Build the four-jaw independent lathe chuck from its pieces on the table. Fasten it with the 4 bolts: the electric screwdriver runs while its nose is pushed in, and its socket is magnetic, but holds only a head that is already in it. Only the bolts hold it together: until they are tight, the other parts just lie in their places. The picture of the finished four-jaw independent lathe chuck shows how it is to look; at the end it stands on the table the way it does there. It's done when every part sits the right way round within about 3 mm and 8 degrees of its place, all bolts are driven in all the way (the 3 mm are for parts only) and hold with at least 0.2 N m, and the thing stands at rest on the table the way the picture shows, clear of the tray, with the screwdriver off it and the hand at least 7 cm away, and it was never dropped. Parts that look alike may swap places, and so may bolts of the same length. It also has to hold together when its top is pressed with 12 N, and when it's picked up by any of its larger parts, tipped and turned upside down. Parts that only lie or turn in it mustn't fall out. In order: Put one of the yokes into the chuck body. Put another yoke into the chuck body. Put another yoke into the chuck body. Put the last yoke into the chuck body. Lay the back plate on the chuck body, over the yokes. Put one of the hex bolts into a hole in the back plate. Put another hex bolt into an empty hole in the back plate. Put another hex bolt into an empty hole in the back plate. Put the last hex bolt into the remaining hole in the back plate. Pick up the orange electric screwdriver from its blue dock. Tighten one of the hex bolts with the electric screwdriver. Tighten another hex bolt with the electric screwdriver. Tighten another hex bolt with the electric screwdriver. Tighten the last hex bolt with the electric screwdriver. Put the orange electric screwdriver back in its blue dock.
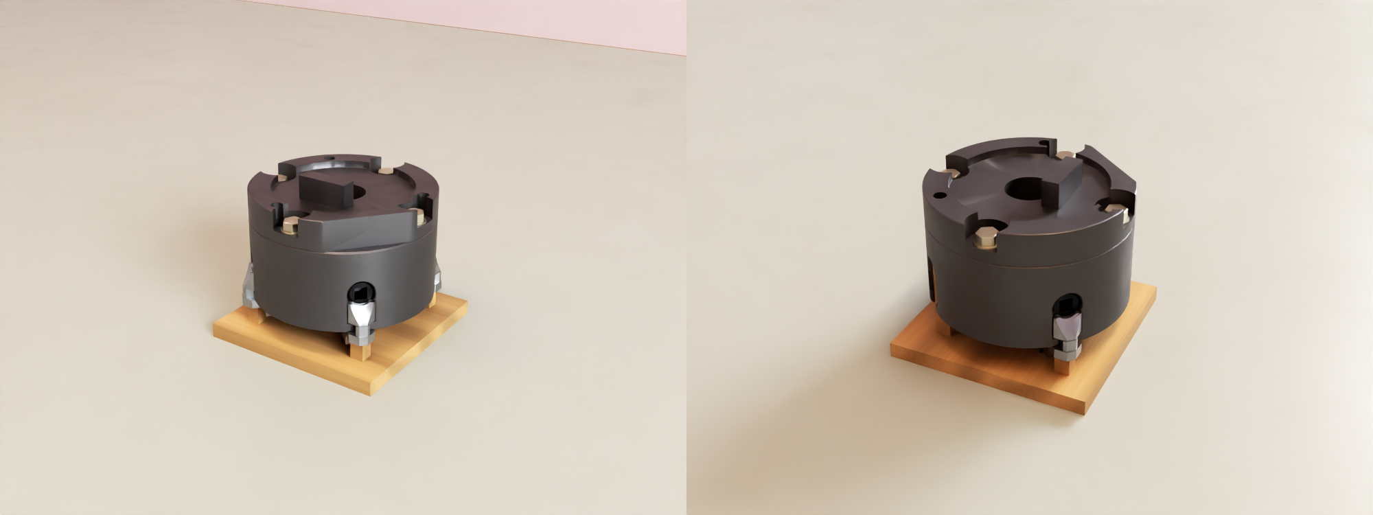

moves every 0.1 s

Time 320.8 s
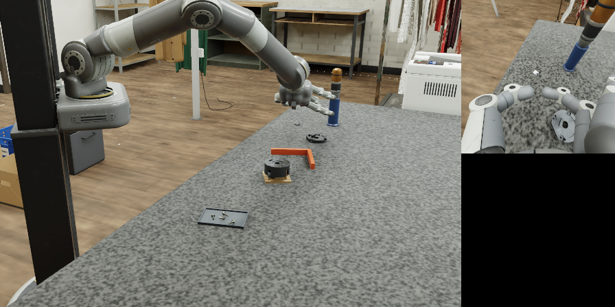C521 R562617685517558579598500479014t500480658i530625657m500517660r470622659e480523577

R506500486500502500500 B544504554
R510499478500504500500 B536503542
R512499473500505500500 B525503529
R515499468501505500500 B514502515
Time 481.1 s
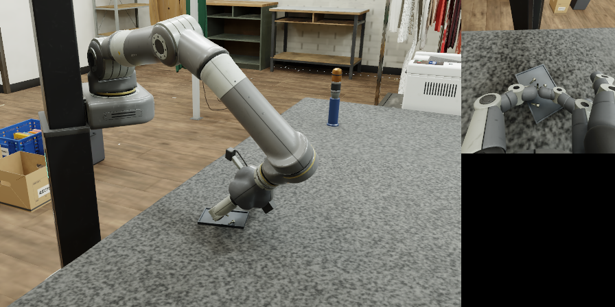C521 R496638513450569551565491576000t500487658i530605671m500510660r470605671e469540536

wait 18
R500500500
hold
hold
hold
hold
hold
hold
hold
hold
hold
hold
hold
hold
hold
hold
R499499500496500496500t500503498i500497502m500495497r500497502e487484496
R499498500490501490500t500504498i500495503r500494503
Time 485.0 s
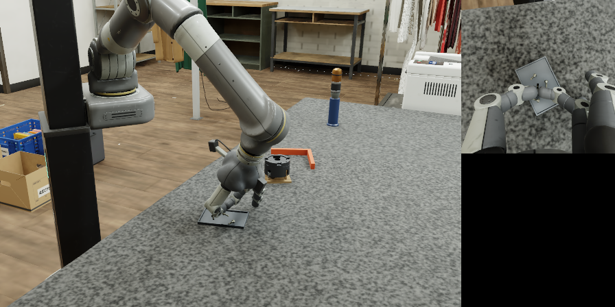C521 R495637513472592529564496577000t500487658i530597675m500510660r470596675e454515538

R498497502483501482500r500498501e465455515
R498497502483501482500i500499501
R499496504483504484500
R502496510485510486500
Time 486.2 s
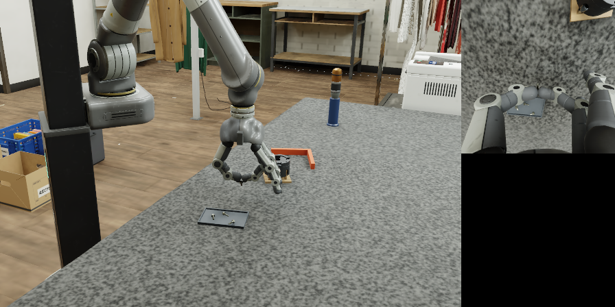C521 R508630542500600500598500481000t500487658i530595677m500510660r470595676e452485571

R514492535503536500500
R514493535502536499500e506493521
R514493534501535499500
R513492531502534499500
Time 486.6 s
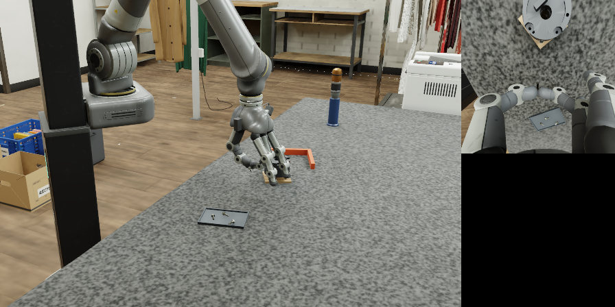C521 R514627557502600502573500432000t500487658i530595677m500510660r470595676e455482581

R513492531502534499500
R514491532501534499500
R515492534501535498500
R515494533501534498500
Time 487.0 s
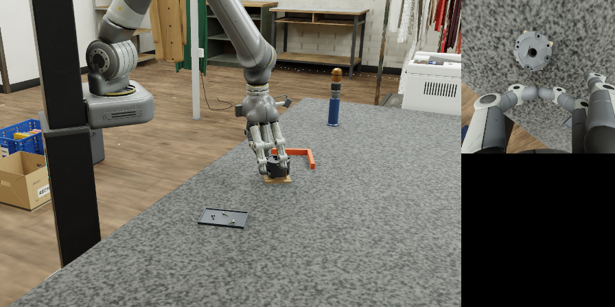C521 R521623572505600501528500404000t500487658i530595677m500510660r470595676e457479592

R511497527501528499500
R506503517500517499500
R503506507500508499500
R501504502
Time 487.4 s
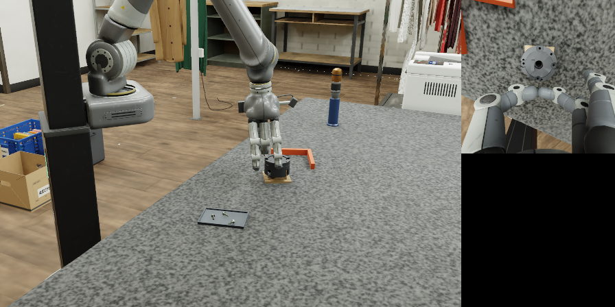C521 R523624578507600500505500400000t500487658i530595677m500510660r470595676e459479598

hold
hold
R500499500500500500500
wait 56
Rm500495497
hold
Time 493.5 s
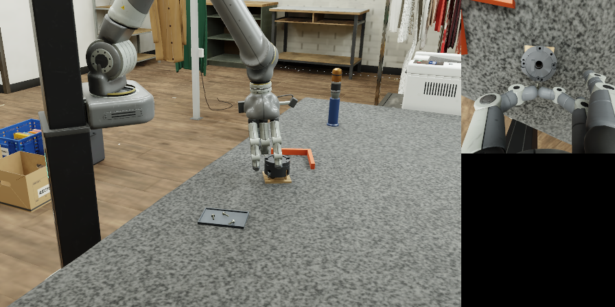C521 R523624578507600501505500400000t500487658i530595677m500510660r470595676e459479598

R502503500
R503506501
R503508501
R503508500
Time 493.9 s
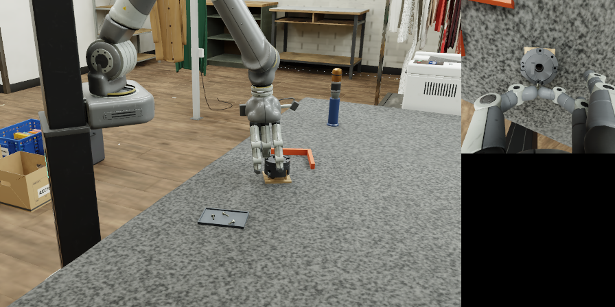C521 R524627578507600501505500400000t500487658i530595677m500510660r470595676e461480598

R502506499
R501503499
R500501500499500501500
R500501500499500503500e504503499
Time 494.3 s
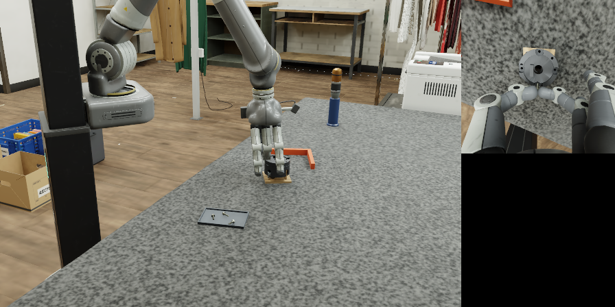C521 R525628578506600500505500400000t500487658i530595677m500510660r470595676e463482598

R501501500500500507500
R502500499500500512500
R503500500499500515500
R504501501499500516500
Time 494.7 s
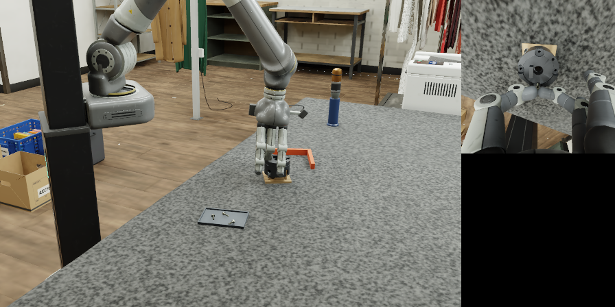C521 R525628578487599499505500400000t500487658i530595677m500510660r470595676e469486599

R504501501499500516500
R504501501499500516500
R504501500499500515500
R504502500499500514500
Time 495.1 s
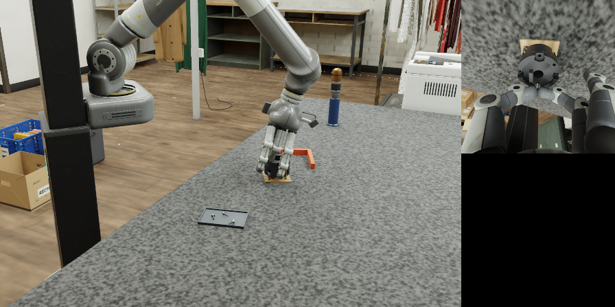C521 R526629578464593498504500400000t500487658i530595677m500510660r470595676e480496600

R503502500499500512500
R502502500499500510500
R501501500500500506500
hold
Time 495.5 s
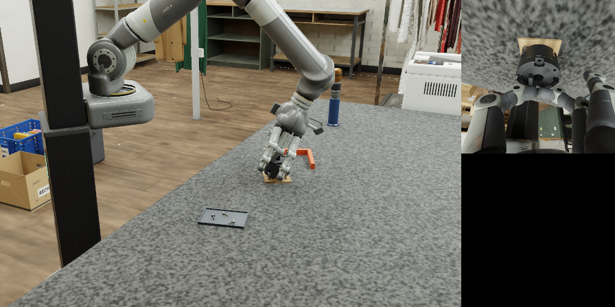C521 R527629578453588498504500400000t500487658i530595677m500510660r470595676e487503601

hold
hold
hold
hold
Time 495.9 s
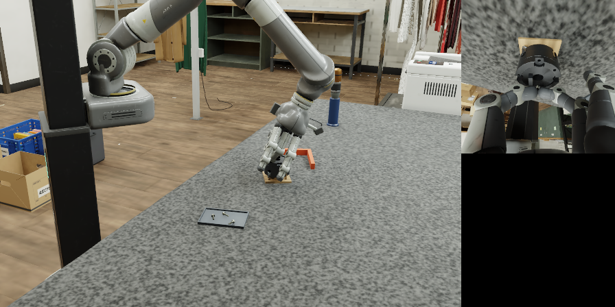C521 R527629578453588498504500400000t500487658i530595677m500510660r470595676e488504601

hold
hold
Rt500503499m500496498
Rt500501499m500498499
Rt500499500m500501500
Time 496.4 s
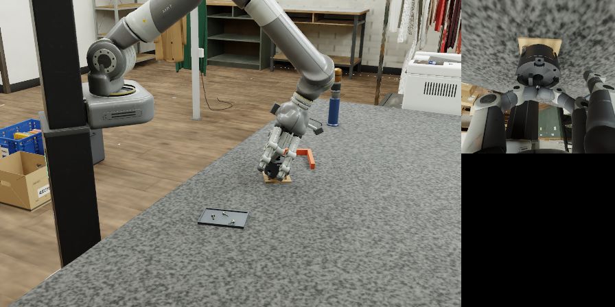C521 R527629578453588498504500400000t500487658i530595677m500510660r470595676e488504601

Rt500498500m500502500
Rt500496500m500504500
Rt500496500i500511494m500505500r500511494
Ri500517491r500517491
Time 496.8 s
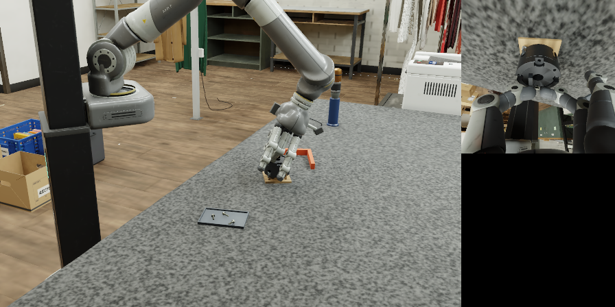C521 R527629578453588498504500400007t500484658i530600674m500514660r470600674e488504601

Ri500517490r500517490
Ri500516489r500515490
R500497500i500512491r500513491
R499494500500500498500i500510492r500510493
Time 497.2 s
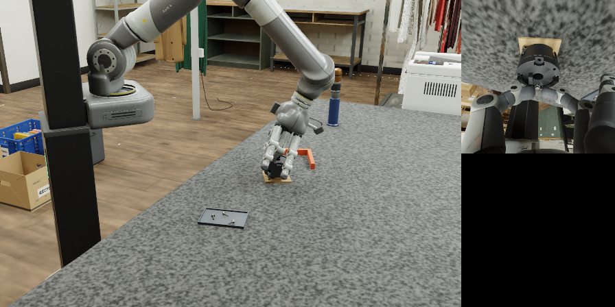C521 R527628578454589498504500400009t500483658i530620661m500515660r470620661e487503601

R498491500500500489500i500506495r500507495
R498489500501500481500i500503497
R497487500501500477500
R497489500501500476500r500502498
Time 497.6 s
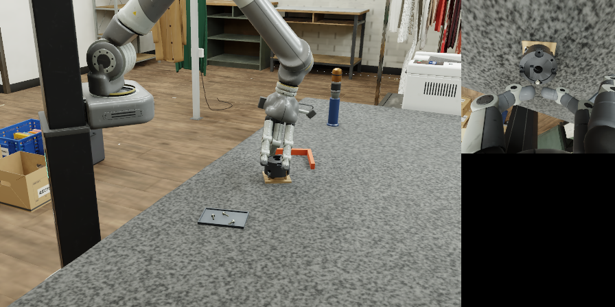C521 R527624578480598499505499400009t500483658i530622660m500515660r470623659e475490601

R498492500501500479500i500504497
R498494500501500484500
R499497500501500491500i500502498
hold
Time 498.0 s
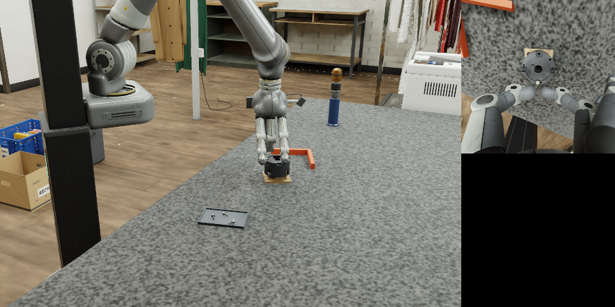C521 R526622578500600500505500400009t500483658i530625657m500515660r470623659e462481600

hold
hold
hold
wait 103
B500500501
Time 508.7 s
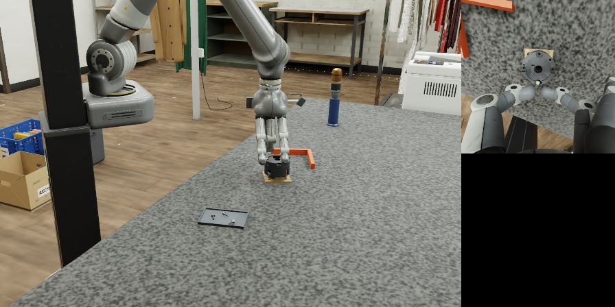C521 R527622578500600500505500400009t500483658i530624657m500515660r470623659e462481600

R500500503 B500500509
R502500509500498500500 B500500521
R503500518500496500500 B500500534
R503500522499495500500 B500500545
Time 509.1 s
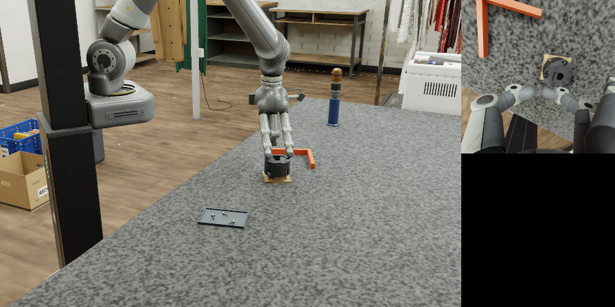C521 R529622590500600500514500401009t500483658i530624657m500515660r470623659e462481605

R502500522499495500500 B500500554
R501499521500496500500 B500500563
R499499519500496500500 B500500569
R498500515500497500500 B500500573
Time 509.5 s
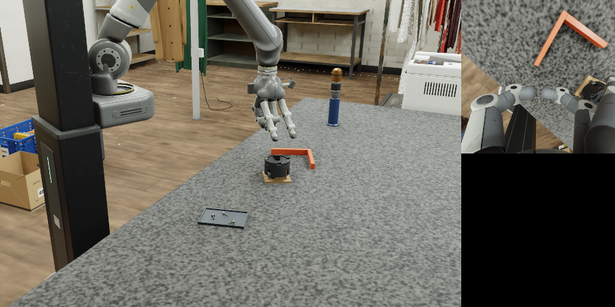C521 R527622629500600499542500409009t500483658i530624657m500515660r470623659e460481621

R498500511500498500500 B500500574
R498500506500498500500 B500500573
R499500501 B500500570
R501500497501501500500 B500500565
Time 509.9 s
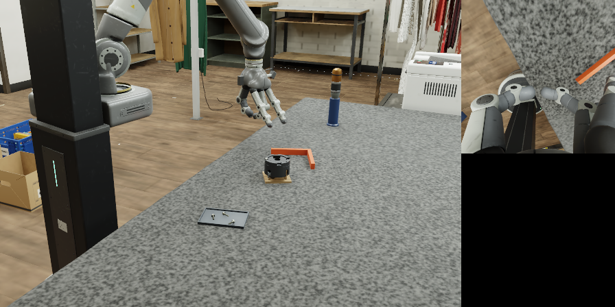C521 R518622659500600500562499422009t500483658i530624657m500515660r470623659e455480636

R503500493500502500500 B500500557
R506500488500503500500 B500500547
R508500485500504500500 B500500536
R510500482500504500500 B500500524
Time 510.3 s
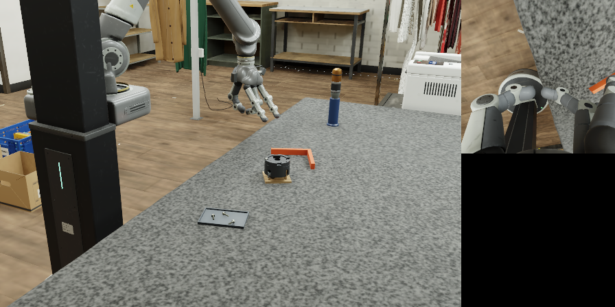C521 R513622669500600499569499427009t500483658i530624657m500515660r470623659e451481642

R510500480501505500500e506500489 B500500512
R511500479501505500500 B505500503
R510500481500504500500 B516500499
R506501490500503500500 B530500499
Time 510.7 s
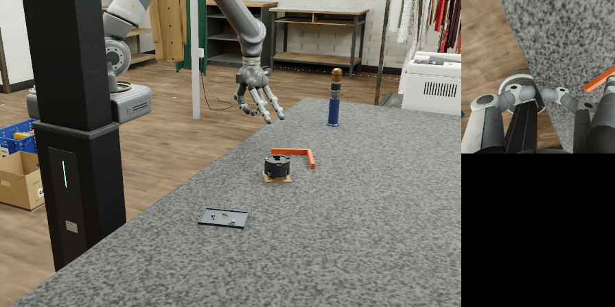C521 R519622666500600500565500424009t500483658i530624657m500515660r470623659e454481642

R503501497 B543500500
R502500499 B552500500
R501500500 B556500500
B558500501
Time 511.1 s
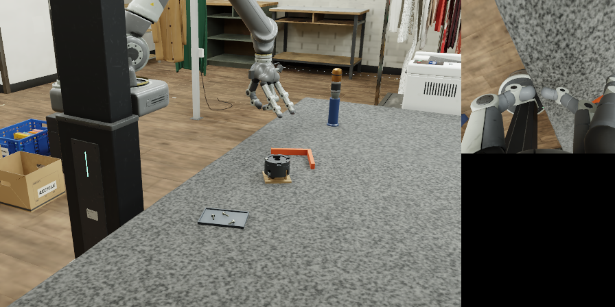C521 R529622683500600500564500423009t500483658i530624657m500515660r470623659e464481661

B556500501
B551500500
B541500500
B529500500
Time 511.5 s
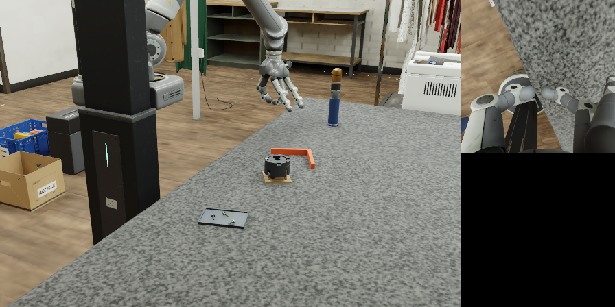C521 R540622703500600500564500423009t500483658i530624657m500515660r470623659e475481681

R499499499500500500500 B515500500
B504500498
R501499495500501500500 B499500491
R504500490500502500500 B499500480
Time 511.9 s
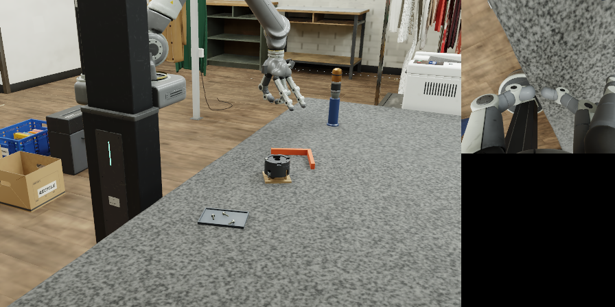C521 R543622703500600499562499421009t500483658i530624657m500515660r470623659e477481683

R507501486500503500500 B500500470
R507500484500504500500 B500500462
R506499483501504500500 B500500454
R505500483501504500500 B500500446
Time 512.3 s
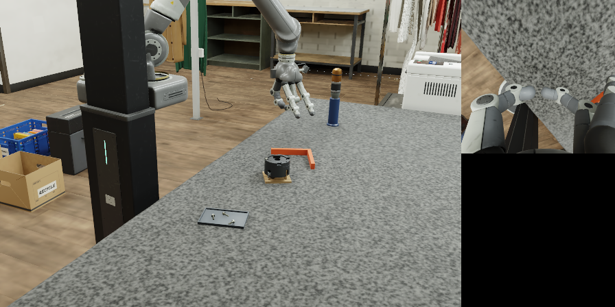C521 R551622680500600500546500411009t500483658i530624657m500515660r470623659e482481675

R504500484500504500500 B500500440
R502500486500503500500 B500500434
R501499487500503500500 B500500429
R501500488500503500500 B500500426
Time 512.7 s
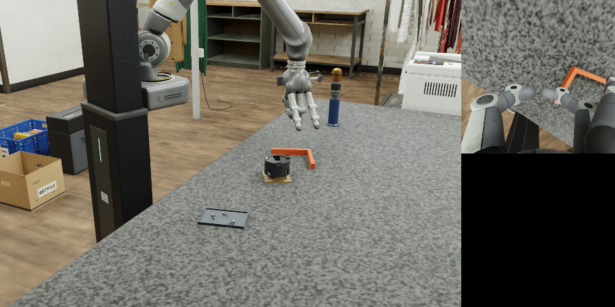C521 R554622646500600500522500402009t500483658i530624657m500515660r470623659e486481660

R500500491 B500500423
R499500494500501500500 B500500421
R499500495 B500500421
B500500422
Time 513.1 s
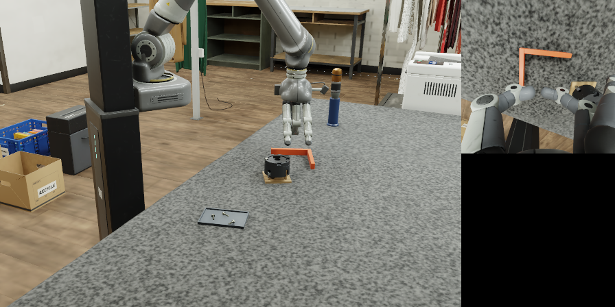C521 R548622611500600500496500400009t500483658i530624657m500515660r470623659e487482643

R500500500 B500500424
R501499503 B500500428
R502499505499499500500 B500500432
R503500507 B500500438
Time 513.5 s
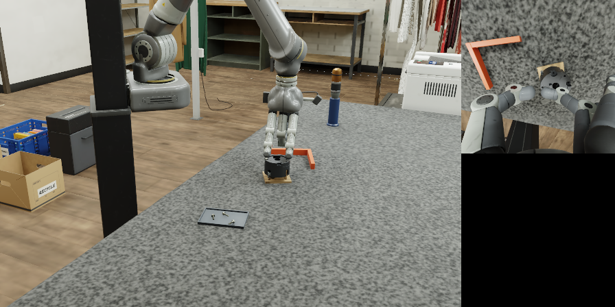C521 R537622586500600500475500403009t500483658i530624657m500515660r470623659e484482629

R505500509500498500500 B500500444
R506500511500497500500 B500500451
R507500512500497500500 B500500460
R508500513500497500500 B500500469
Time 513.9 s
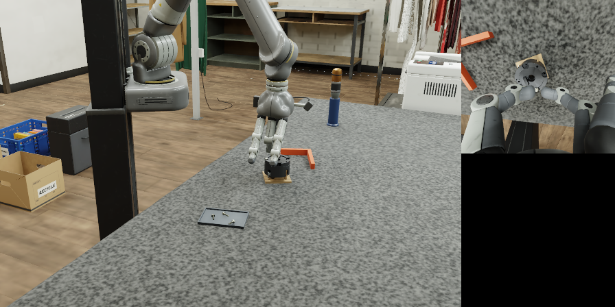C521 R531622575500600500466500406009t500483658i530624657m500515660r470623659e481481622

R509500514500496500500 B500500477
R510500515500496500500 B500500486
R510500515500496500500
R510500515500496500500
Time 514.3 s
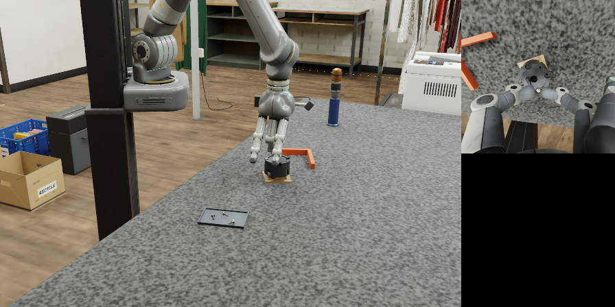C521 R532622577500600500468500405009t500483658i530624657m500515660r470623659e481481621

R507499511
R504499507500499500500
R501500503500499500500
hold
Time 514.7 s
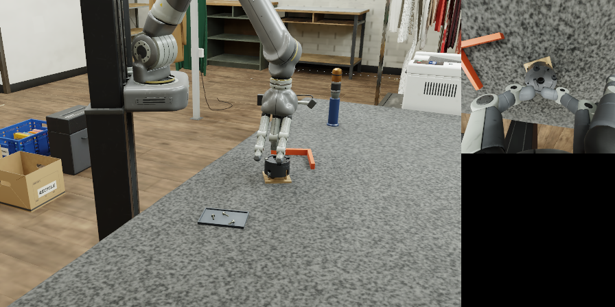C521 R534622580500600500470500405009t500483658i530624657m500515660r470623659e481481623

hold
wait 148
Rm500499500r500502498
R493496498500501500500r500503497
R482491495500503500500
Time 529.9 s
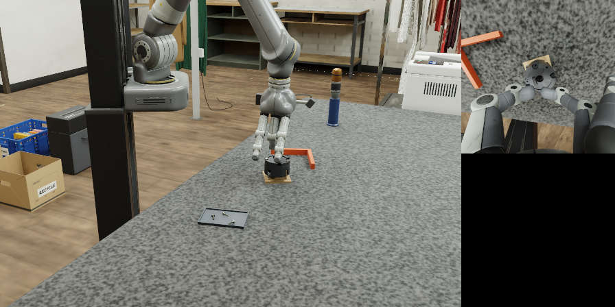C521 R532621580500600500469500405008t500483658i530624657m500515660r470622659e480480623

R470485490500505499500
R462480486500506500500
R459477481500508500500
R460475477500508500500
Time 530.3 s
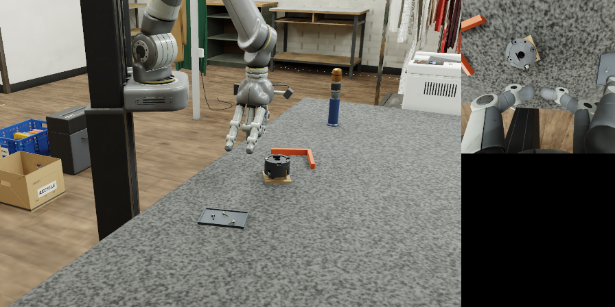C521 R515612572501600499459500409008t500483658i530624657m500514660r470622659e469475626

R462475472500508500500
R466476468499508499500
R472478464495507493500
R477478462489507486500
